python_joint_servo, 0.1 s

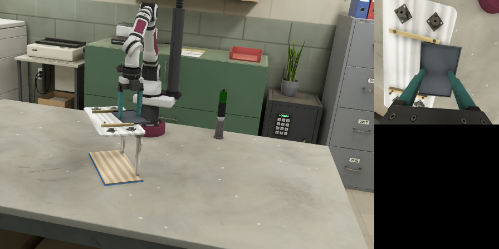R joints -5 21 97 -19 72 -57, 396 36 207, 0 0 -100, -67 75 0, 61. Camera 1778 473 669, -94 -15 -32, -19 98 9
arm.servo_j([-0.086, 0.373, 1.701, -0.337, 1.253, -0.992])
arm.gripper.move(0.061)

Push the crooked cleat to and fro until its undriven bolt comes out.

arm.servo_j([-0.086, 0.363, 1.688, -0.347, 1.279, -1.007])
